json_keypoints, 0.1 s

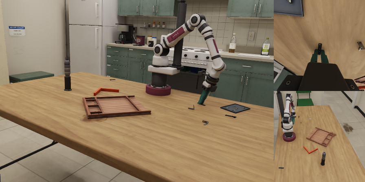R 55 313 14, -13 -32 -94, 93 -37 0, 11. Camera 1334 661 406, -82 -51 -26, -54 84 5
{"arm": {"points": [69.6, 351.5, 127.0, 40.2, 319.3, 14.1, 68.9, 307.7, 14.2]}}

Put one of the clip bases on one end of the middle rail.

{"arm": {"points": [70.2, 350.2, 125.0, 43.5, 316.8, 12.2, 66.7, 307.5, 12.2]}}
